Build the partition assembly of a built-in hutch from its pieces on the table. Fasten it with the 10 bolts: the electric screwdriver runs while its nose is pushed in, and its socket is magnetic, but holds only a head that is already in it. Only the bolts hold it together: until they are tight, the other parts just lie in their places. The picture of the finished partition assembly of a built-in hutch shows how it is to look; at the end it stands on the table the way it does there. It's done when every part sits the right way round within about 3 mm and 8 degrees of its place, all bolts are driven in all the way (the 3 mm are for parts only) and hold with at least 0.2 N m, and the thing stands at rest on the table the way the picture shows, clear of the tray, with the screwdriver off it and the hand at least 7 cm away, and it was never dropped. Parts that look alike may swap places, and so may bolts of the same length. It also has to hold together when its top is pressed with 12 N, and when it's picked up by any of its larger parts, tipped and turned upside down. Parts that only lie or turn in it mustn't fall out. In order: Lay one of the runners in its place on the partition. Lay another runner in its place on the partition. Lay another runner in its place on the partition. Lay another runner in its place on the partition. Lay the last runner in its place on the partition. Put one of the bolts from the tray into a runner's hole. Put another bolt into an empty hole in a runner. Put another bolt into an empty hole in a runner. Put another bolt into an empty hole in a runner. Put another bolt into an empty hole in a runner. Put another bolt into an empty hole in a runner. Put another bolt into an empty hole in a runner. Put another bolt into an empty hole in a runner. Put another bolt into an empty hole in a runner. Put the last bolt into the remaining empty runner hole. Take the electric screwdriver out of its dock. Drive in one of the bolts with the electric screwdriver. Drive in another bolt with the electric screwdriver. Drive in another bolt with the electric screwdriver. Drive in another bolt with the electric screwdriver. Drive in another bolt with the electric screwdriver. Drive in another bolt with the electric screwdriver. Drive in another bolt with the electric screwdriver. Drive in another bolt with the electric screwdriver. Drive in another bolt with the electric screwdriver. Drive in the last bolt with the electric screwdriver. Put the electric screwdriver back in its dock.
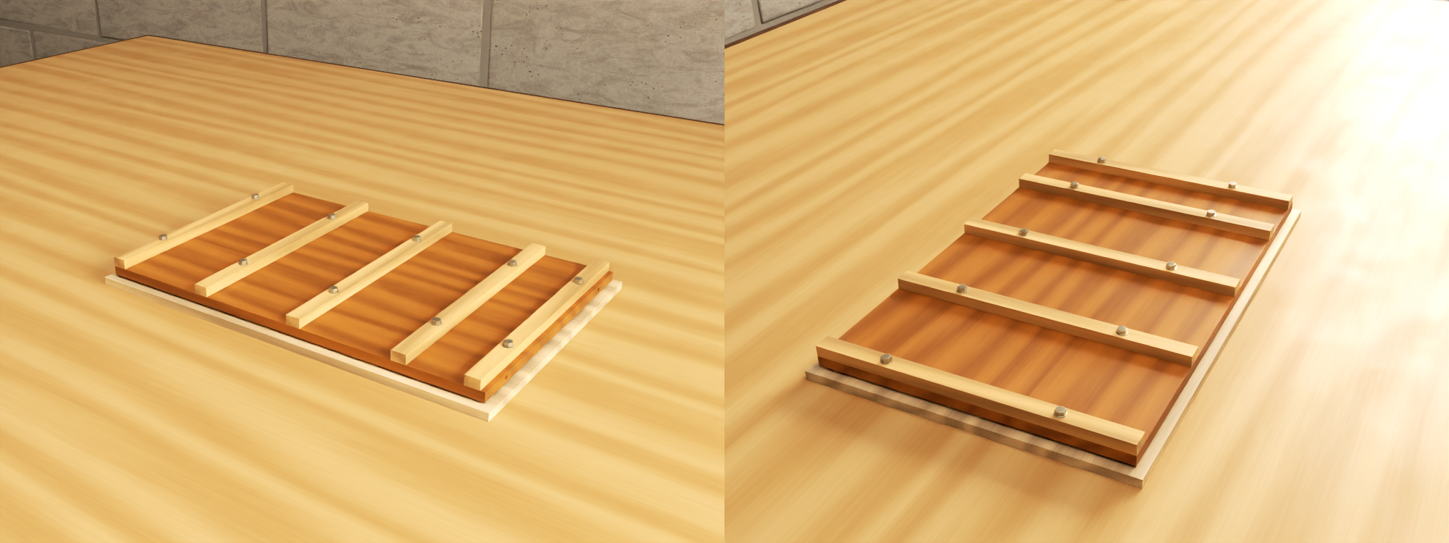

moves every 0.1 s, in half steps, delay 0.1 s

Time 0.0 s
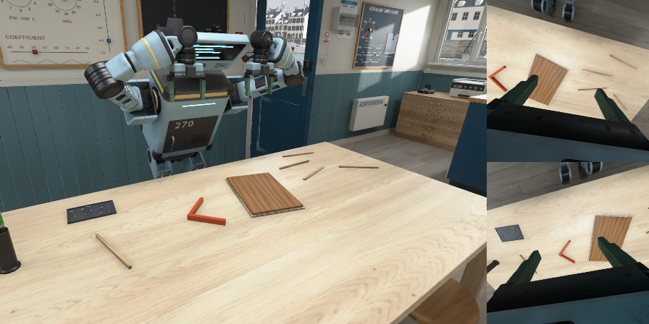C521 R446551530500600500583500556110e382532507 L515550578499600501582501557110e559532629

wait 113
R500498500 L500498500
R500488500 L500488500
R499472502e497472505 L499472502e498472504
R499458502498500499500e494454506 L499458502498500499500e496454507
R499446502e494444506 L499448502e496444507
R499442502e496440507 L499442502e494440506
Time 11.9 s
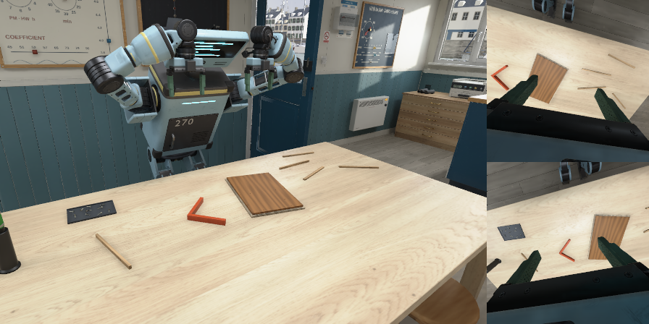C521 R446546530500600500583500556110e382526508 L514546578499600500582501557110e558526630

R500438500e494436506 L500438500e494434506
R500438500e494434506 L500438500e494434506
R499444502e495440504 L500444500e497440505
R500454500e496450500 L500454500e501448503
R501470498e497464496 L501470498e503462499
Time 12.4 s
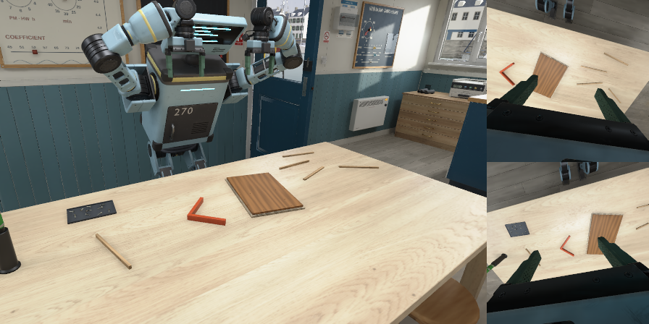C521 R446528530501600500583500556110e381510512 L514528578499600500582501557110e555510632

R502488496502500501500 L502488496
R503500495 L502500496502500501500
hold
L500496500
R499498502
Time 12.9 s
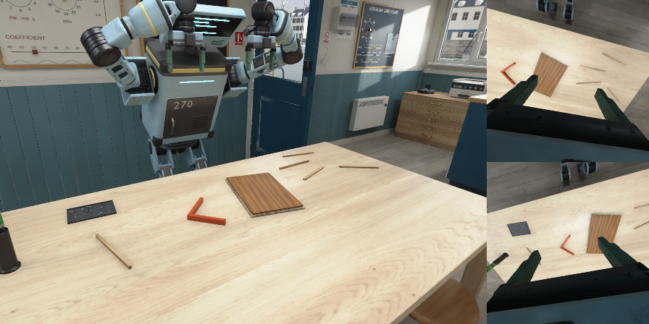C521 R446525530500600500583500556110e381506512 L515524578499600501582500557110e555506632

hold
hold
hold
hold
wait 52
B503500500
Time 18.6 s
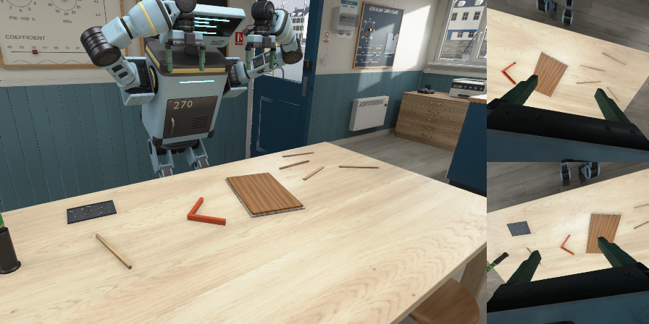C521 R446524530500600500583500556110e381506512 L515524578499600501582500557110e555506632

B513500500
B528500500
B542500500
B552500501
B557500501
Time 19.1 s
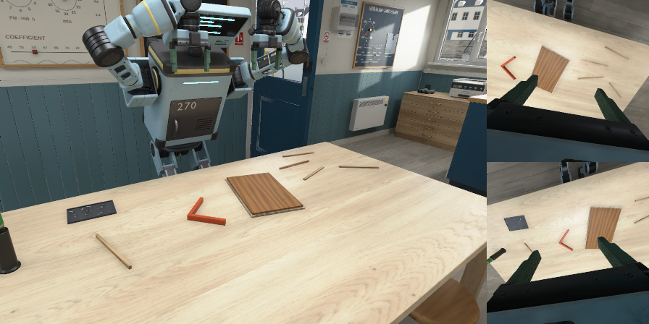C521 R452524522501600500583500556110e387506503 L520524570499600500582500557110e561506623

B556500501
B550500500
B539500500
R497498505 B526500500
B511500500
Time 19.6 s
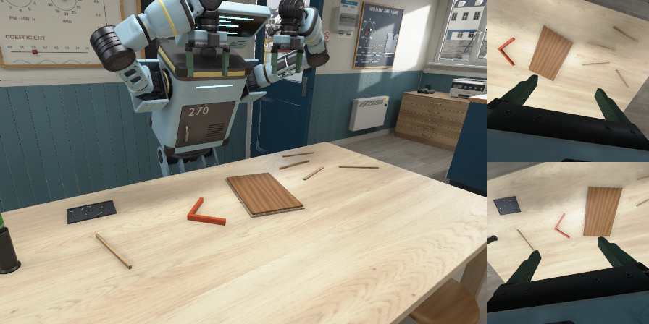C521 R470525495500600501583500556110e403506479 L538525544499600501582500557110e577506600

hold
hold
hold
hold
hold
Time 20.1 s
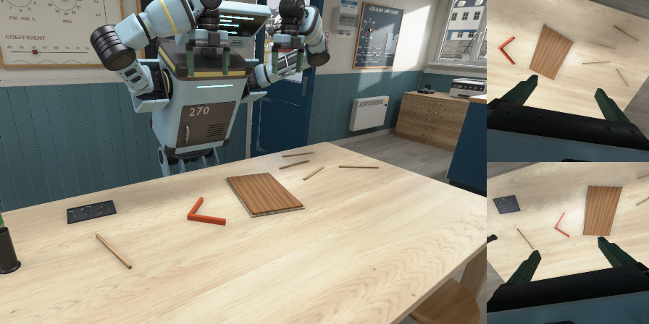C521 R469524496500600500583500556110e404506477 L538524544499600500582500557110e578506598

hold
hold
hold
hold
hold
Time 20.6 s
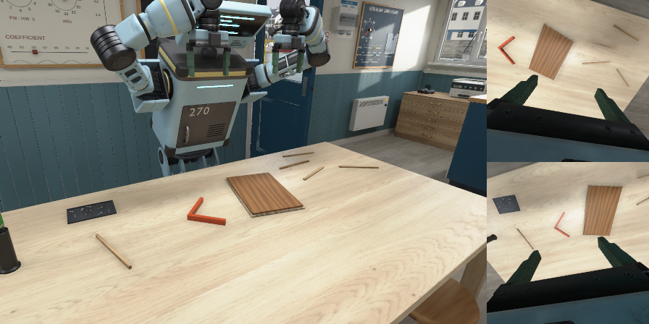C521 R470524495500600500583500556110e404506477 L538524544499600501582500557110e578506598

hold
hold
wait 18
L500502500500500500460
L502506501500498500460e501496507
L505514503500492500460e504494518
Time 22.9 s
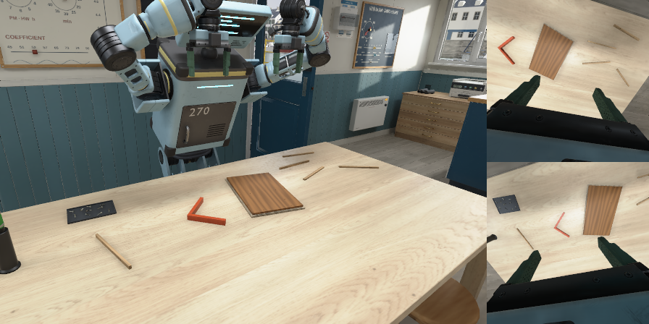C521 R470524495500600500583500556110e404506477 L538524543499600501582500557095e579506598

L511528508500484500460e507496529
L518544512500478500467e510498540
L527556512500470500500
L531564514500464500500e519522540
L528572515500464500500
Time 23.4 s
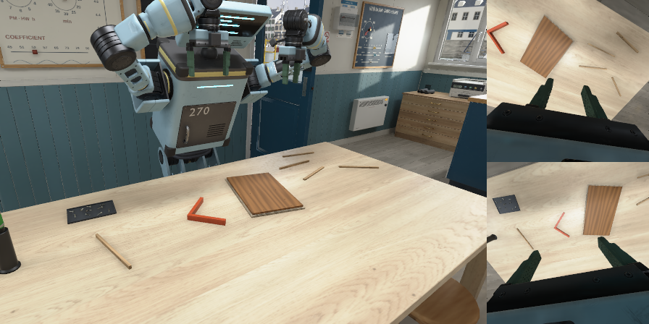C521 R470524495500600500583500556110e404506477 L543536546499600501569500573047e581506606

L524570515500464500500
L525570513500462500500
L527570512500462500500
L529570513500464500500
L528568515500464500500e512528533
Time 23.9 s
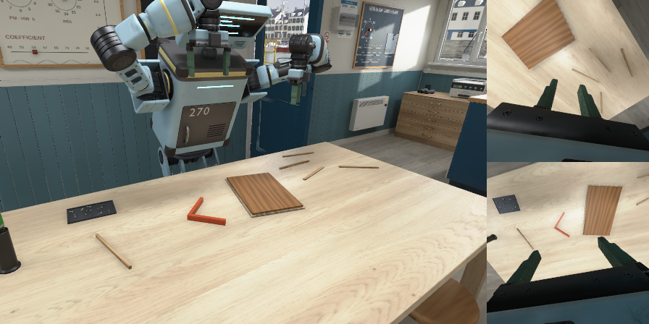C521 R470524495500600500583500556110e404506477 L550555550499600500539500592040e586515615

L528568515500464500500
L526568514500464500500
L526570514500462500500
L526570514498462499500
L530572516498464499500
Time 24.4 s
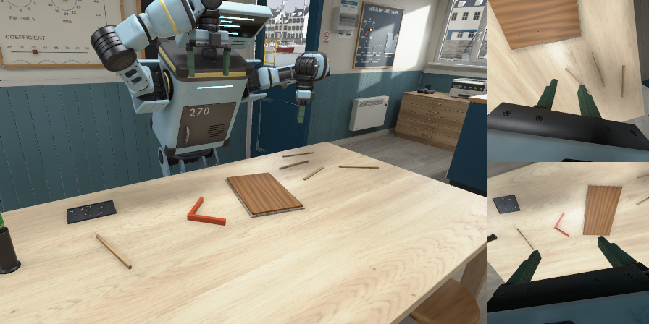C521 R470524495500600500583500556110e404506477 L558574554499600500504500600040e589524623

L533572515500464500500
L531570514500464500500
L528570515500464500500
L528568515500464500500
L528570515500462500500
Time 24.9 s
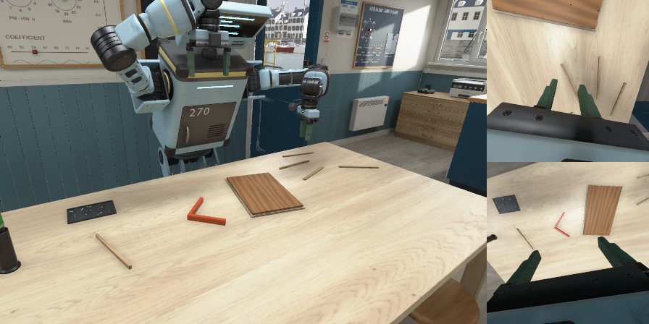C521 R470524495500600500583500556110e404506477 L566594558499600500470500595040e590533630

L527572517498462499500
L527572517498464499500
L526572519500464500500e499518515
L527570517500464500500
L526568514500466500500
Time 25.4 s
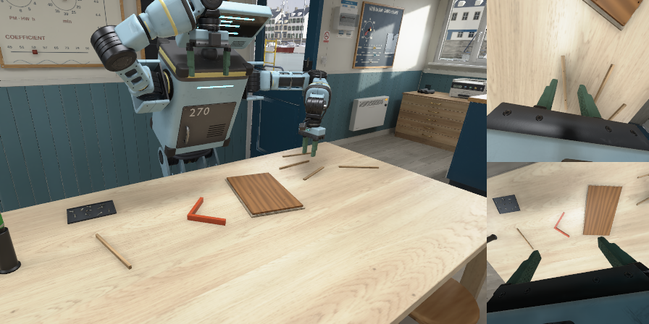C521 R470524495500600500583500556110e404506477 L573612562500600500441500581040e590540635

L523566512500468500500
L518560509498476499500
L513550505498484499500
L506534501
L503520499
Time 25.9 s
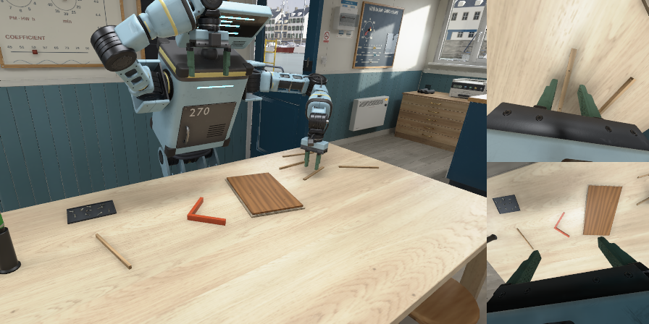C521 R470524495500600500583500556110e404506477 L579630565500600499422500563040e590546636

L500512500500500500500
hold
hold
L500500500
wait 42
L500502500500500500488
L502508501
L503514499
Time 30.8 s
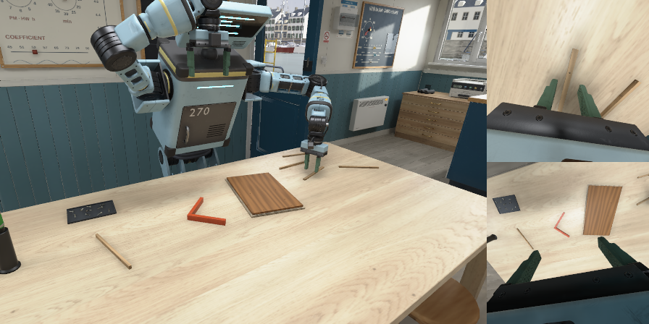C521 R470524495500600500583500556110e404506477 L579632565500600499422500563039e590547635

L503524499e501502489
L502526501
L502520501
L502514501
L500506500
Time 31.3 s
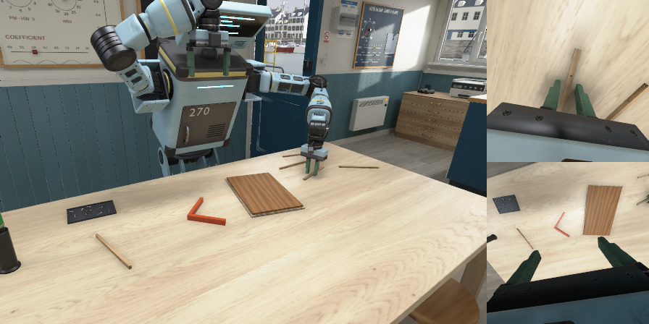C521 R470524495500600500583500556110e404506477 L579637565500600499422500563028e590548633

L499502502
hold
hold
L500500500500500500472
hold
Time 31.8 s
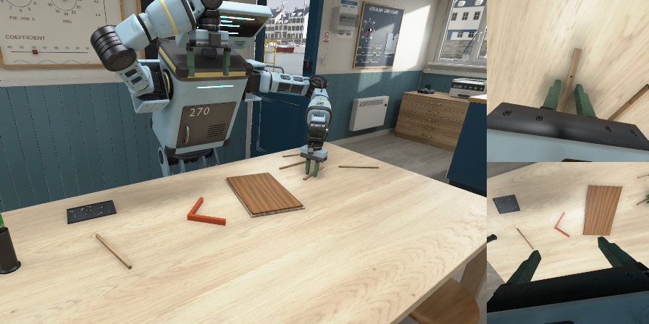C521 R470524495500600500583500556110e404506477 L579639565500600499422500563028e590548633

hold
hold
hold
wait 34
R500500500500500500460
R502502501501500498460 L500498500
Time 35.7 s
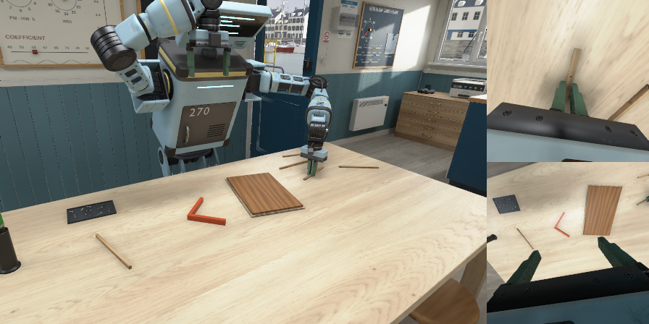C521 R470524495500600500583500556110e404506477 L579639565500600499422500563010e590548633

R504504500501498498460e494494503 L500494500
R515510501502494492460 L498480499
R528518504502492483460 L496466498500502500500
R538526505504488475469 L492454489500508504500
R546532507504484471500 L484446480500512509500
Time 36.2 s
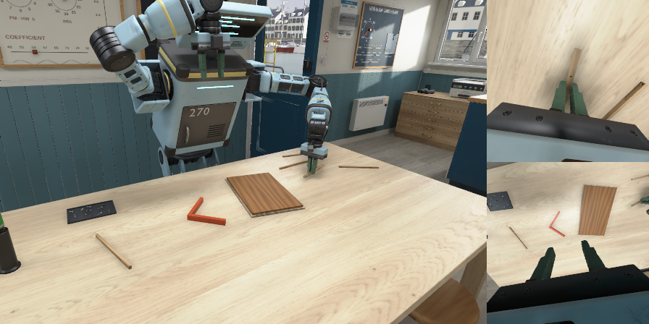C521 R473527496507600502580493559044e403507477 L579635565500600499422501563010e590547635

R552534510505484466500 L474446472499518515500e502480488
R553536511505484466500 L468452467497524519500
R553536511503484465500 L464460462496526520500
R553536511503484465500 L460466460495526522500
R553534511501484464500e488544489 L460466460493526521500
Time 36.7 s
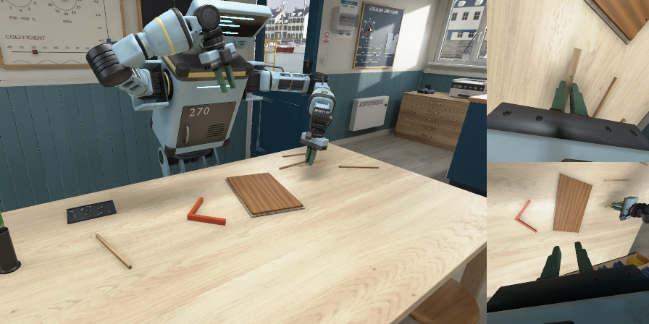C521 R486535498532594508567471569028e402518473 L573622559488599498434493575010e590544631

R552534512501486464500 L460466460490528522500
R549534515498486465500 L462466461490526522500
R549534515497486464500 L462464461490526522500
R548532517497488464500 L464464462489526521500
R548530517497488464500 L464466465487524520500e499496472
